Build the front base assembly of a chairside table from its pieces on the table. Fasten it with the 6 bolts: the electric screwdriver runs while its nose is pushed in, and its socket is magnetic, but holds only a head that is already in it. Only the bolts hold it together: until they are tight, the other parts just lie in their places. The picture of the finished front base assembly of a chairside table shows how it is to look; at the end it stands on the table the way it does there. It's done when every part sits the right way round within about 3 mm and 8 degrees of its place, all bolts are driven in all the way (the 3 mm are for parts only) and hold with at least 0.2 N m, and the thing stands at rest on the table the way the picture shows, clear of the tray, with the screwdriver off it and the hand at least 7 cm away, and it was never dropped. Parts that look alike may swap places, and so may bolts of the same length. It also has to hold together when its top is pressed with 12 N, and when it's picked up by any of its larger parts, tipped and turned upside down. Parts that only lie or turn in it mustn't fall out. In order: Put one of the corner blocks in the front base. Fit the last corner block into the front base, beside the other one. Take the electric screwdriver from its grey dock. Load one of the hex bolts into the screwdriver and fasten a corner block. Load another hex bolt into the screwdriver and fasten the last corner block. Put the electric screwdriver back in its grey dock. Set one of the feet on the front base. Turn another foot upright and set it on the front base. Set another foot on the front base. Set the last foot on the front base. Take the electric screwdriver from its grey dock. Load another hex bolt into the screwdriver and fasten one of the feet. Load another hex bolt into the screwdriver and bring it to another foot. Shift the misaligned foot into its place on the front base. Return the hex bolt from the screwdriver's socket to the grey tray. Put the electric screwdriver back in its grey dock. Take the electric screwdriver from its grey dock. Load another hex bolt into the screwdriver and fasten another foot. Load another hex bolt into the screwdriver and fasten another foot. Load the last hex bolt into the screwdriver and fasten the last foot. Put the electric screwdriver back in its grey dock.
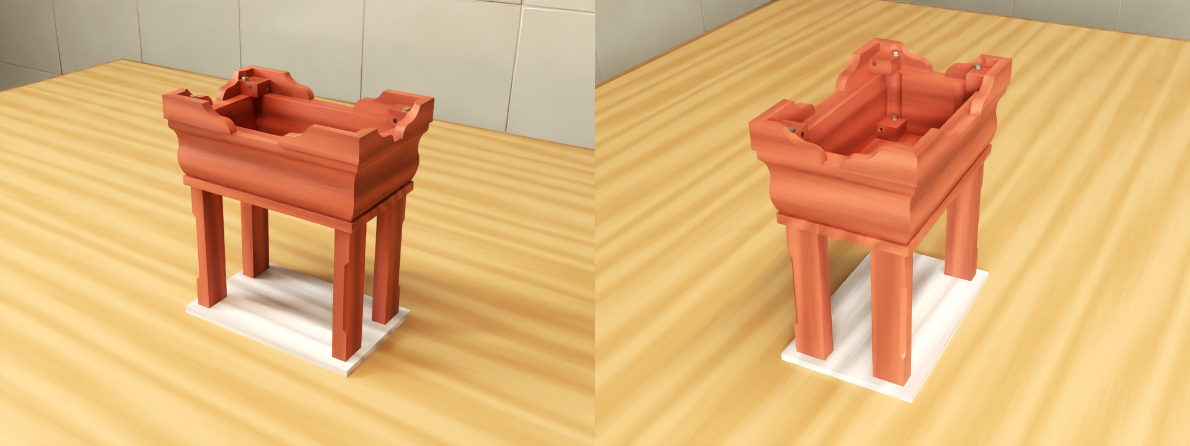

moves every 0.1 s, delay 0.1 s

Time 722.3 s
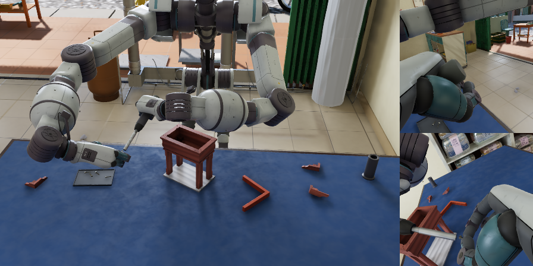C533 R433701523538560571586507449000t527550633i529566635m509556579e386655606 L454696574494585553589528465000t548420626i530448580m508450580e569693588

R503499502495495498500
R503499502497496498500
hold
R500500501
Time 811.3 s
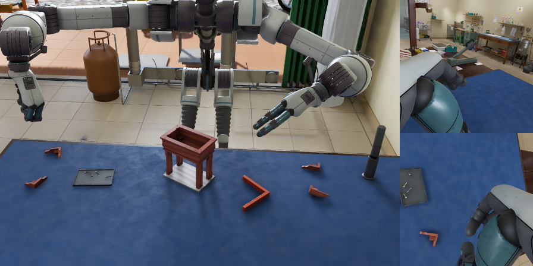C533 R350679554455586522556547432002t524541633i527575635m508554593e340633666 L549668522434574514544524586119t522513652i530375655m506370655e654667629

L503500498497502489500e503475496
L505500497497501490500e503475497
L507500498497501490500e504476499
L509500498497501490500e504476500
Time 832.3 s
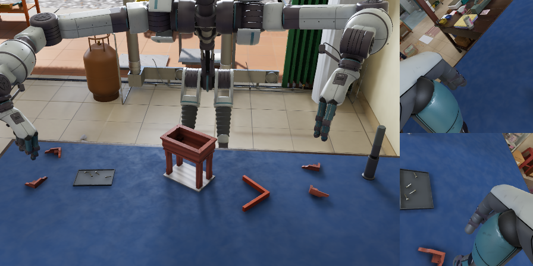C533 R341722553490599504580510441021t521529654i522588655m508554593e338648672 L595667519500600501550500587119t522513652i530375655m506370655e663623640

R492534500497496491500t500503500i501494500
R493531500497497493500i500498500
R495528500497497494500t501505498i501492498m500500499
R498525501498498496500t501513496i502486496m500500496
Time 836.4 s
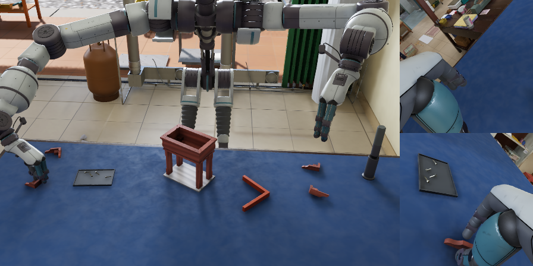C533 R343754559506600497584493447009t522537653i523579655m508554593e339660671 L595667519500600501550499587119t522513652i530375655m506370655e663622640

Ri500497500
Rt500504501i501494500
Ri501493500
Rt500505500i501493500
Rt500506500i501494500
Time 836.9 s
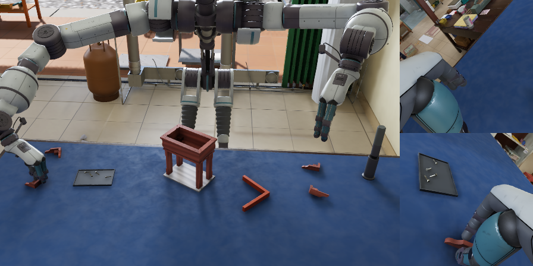C533 R343754559506600497584493447003t522540654i524573655m508554593e339660671 L595667519500600501550499587119t522513652i530375655m506370655e663622640

Rt500506500i501493500
Rt500505500
Rt500503498i500495498m500500499
Rt500507497i501492496m500500497
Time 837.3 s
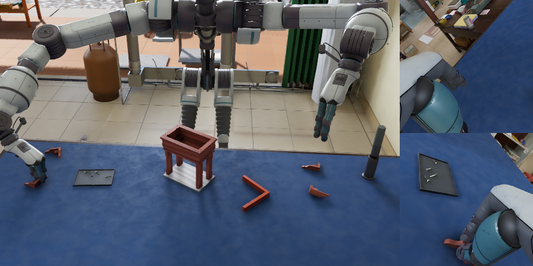C533 R343753559506600497584493447000t522544654i525569656m508554593e339659671 L595667519500600501550499587119t522513652i530375655m506370655e663622640

Rt501512496i502488495m500499496
Rt502514496m500500496
Rt502514496i502488496m500500496
R500499500m500500496
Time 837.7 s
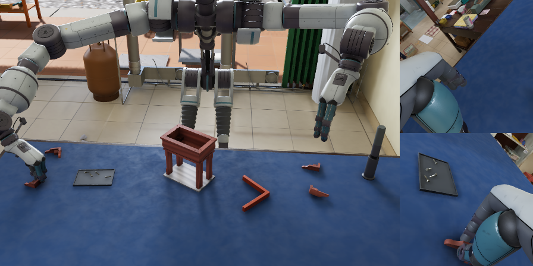C533 R343754559506600497584493447000t521545653i525568655m508554589e339660671 L595667519500600501550499587119t522513652i530375655m506370655e663622640

R500493501t501512497m500500496
R500486501m500500496
R500482500m500500496
R500482500t502512496m500500496
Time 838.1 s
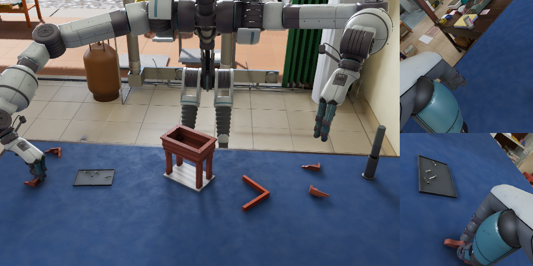C533 R343750559506600497584493447000t521545653i525568655m508554583e339658672 L595667519500600501550499587119t522513652i530375655m506370655e663622640

R500488500m500500497
Rm500501497
hold
Rm500501499
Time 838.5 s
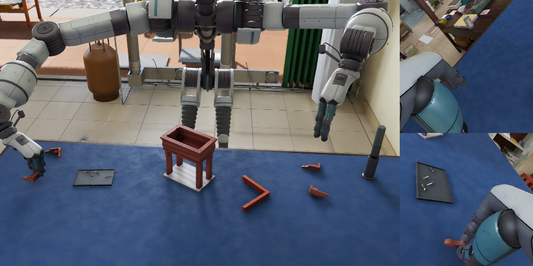C533 R343746559506600497584493447000t521545653i525568655m508555579e338657673 L595667519500600501550499587119t522513652i530375655m506370655e663622640

hold
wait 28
Rt503511496
hold
Ri502487495
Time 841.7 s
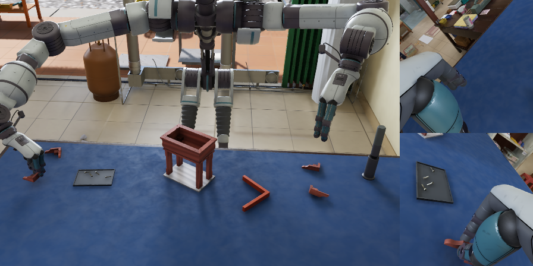C533 R343746559506600497584493447000t522545653i525568655m508555579e338657673 L595667519500600501550499587119t522513652i530375655m506370655e663622640

Rt502512497
R500496500
R502484500500499500500i502488496
R506471500500498500500e497487505
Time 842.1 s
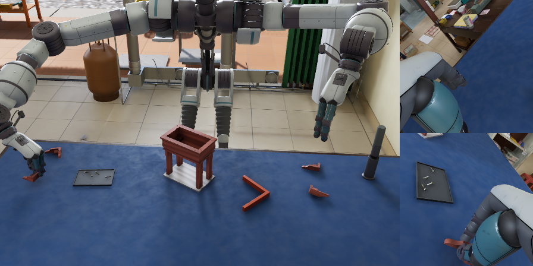C533 R343745559506600497584493447000t522545653i525567655m508555579e338656674 L595667519500600501550499587119t522513652i530375655m506370655e663622640

R513460502500496501500
R520454503500493502500
R528453502500492503500
R535456502501491502500
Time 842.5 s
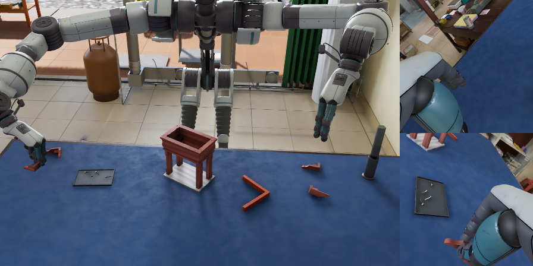C533 R349729560504600497588495453000t522545653i525568655m508555579e336650677 L595667519500600501550499587119t522513652i530375655m506370655e663622640

R543464503501490502500
R547473504501489502500e501491495
R551483504501488502500 Le500501500
R553489503501488502500e503496486
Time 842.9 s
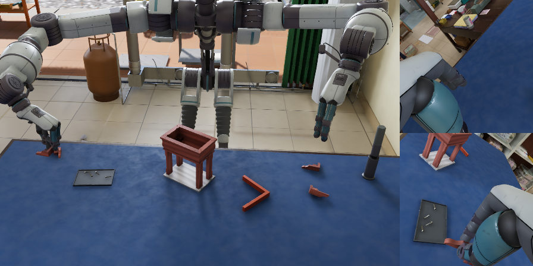C533 R367715561501600498594499466000t522545653i525568655m508555579e336647676 L595667519500600501550499587119t522513652i530375655m506370655e663622640

R555495504502487502500
R556490502501486502500
R557492505501486502500
R557491505501486501500
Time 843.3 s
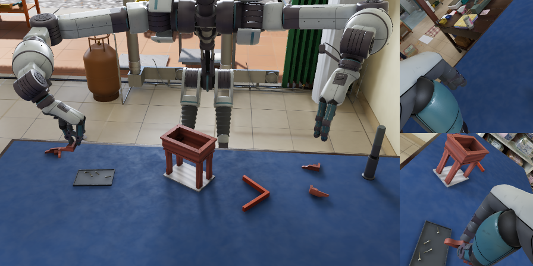C533 R389712562497600499599503484000t522545653i525568655m508555579e338647669 L595667519500600501550499587119t522513652i530375655m506370655e663623640

R556491505501485500500i502487495e510498473
R556493503501485500500
R557493502501485500500
R557494503501485500500e516501465
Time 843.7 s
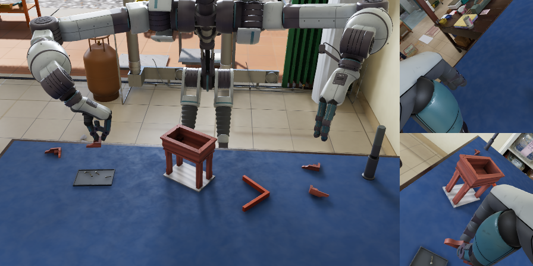C533 R412708564496600499600504505000t522545653i525568655m508555579e343647657 L595667519500600501550499587119t522513652i530375655m506370655e663622640

R556492503501485499500
R556491505501485499500
R556493506501485499500e521500465
R555492505501486499500 Le500503500
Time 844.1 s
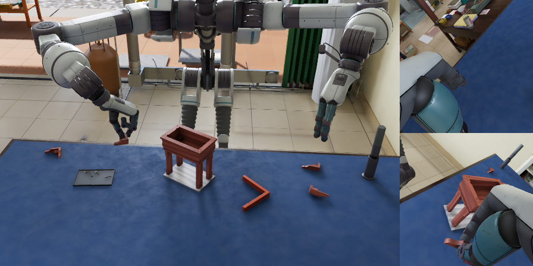C533 R436705565496600499596504526000t522545653i525568655m508555579e350647643 L595667519500600501550499587119t522513652i530375655m506370655e663622640

R555492504501486498500e525499464
R555494505502486498500 Le500505499
R555488502501487497500e530496464
R555496505502488497500 Le500505499
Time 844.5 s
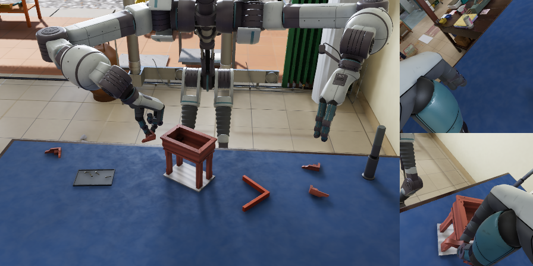C533 R459702567498600500589501545000t522545653i525568655m508556579e361648627 L595666519500600500550500586119t522513652i530375655m506370655e663623640

R555489502500488497500e533497466
R555495506501488497500 Le500504499
R555490504501490497500i502487496e536498468
R554496506502491497500
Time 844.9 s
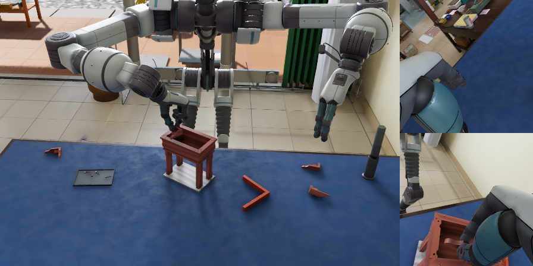C533 R481698568502600501580498559000t522545653i525568655m508556579e375648613 L595666519500600500550500586119t522513652i530375655m506370655e663623640

R552496504501492497500e537501473
R547501504501493498500
R539507504500495498500
R529512504500496498500
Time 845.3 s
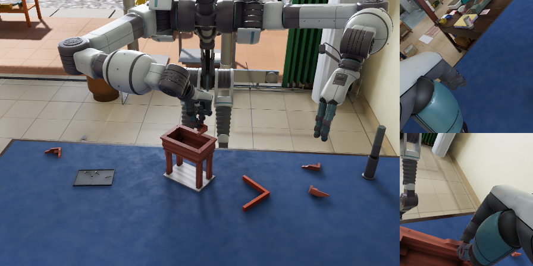C533 R502697570504600504573494568000t522545653i525567655m508556579e390649603 L595667519500600501550499587119t522513652i530375655m506370655e663622640

R515517503e510508494
R504517501
R498511500
R499503500
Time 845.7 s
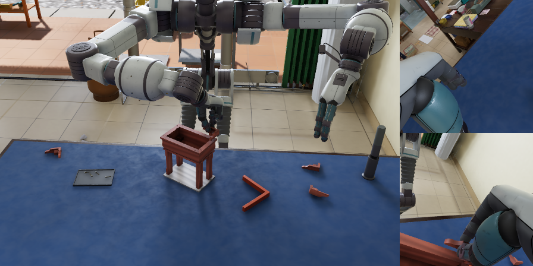C533 R508704571506600504571493570000t522545653i525567655m508556579e392652601 L595667519500600501550499587119t522513652i530375655m506370655e663623640

hold
hold
hold
hold
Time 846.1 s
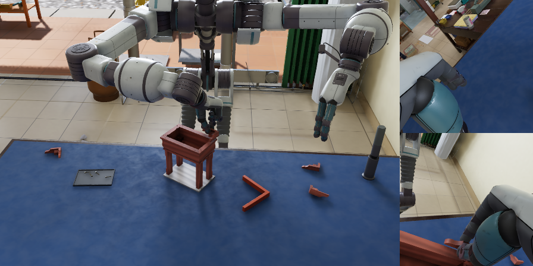C533 R508704571506600504572493570000t522545653i525567655m508556579e392652601 L595667519500600501550499587119t522513652i530375655m506370655e663623640

R499500500
hold
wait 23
R500501500
R500503499500499500500
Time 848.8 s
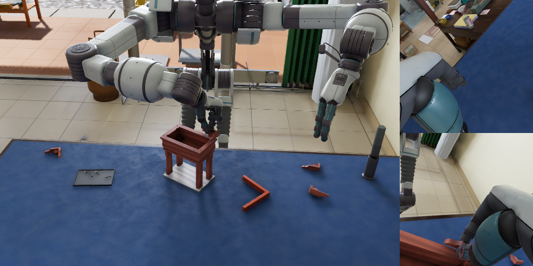C533 R507704571506600504572493569000t522545653i525567655m508556579e392653601 L595667519500600501550499587119t522513652i530375655m506370655e663623640

R499505499501498500500
R498506499501497500500
R498505499
R500503499
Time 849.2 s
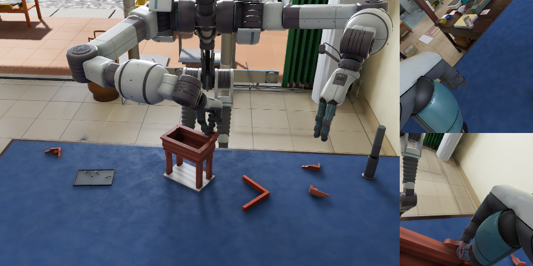C533 R507706570506600505569493572000t522545653i525567655m508556579e393654601 L595667519500600501550499587119t522513652i530375655m506370655e663623640

hold
R500501500
R500502500
hold
